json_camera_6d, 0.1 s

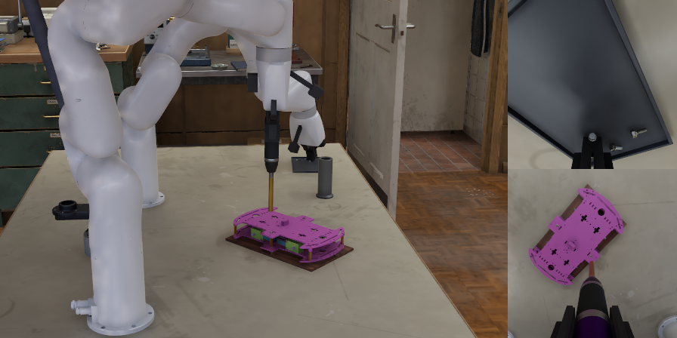R 40 -88 1646, -1 95 30, 1 30 -95, 31. L 181 -51 2395, 19 81 56, -85 -16 51, 2. Camera 709, 0 -95 -30
{"right": {"position": [0.040, -0.088, 1.646], "rotation": [1.000, 0.011, 0.016, 0.012, 0.302, -0.953], "gripper": 0.031}, "left": {"position": [0.181, -0.051, 2.395], "rotation": [-0.500, 0.570, -0.652, -0.846, -0.159, 0.509], "gripper": 0.002}}

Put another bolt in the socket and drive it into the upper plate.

{"right": {"position": [0.042, -0.091, 1.650], "rotation": [1.000, 0.011, 0.015, 0.011, 0.302, -0.953], "gripper": 0.019}, "left": {"position": [0.181, -0.055, 2.394], "rotation": [-0.500, 0.570, -0.652, -0.846, -0.159, 0.509], "gripper": 0.000}}
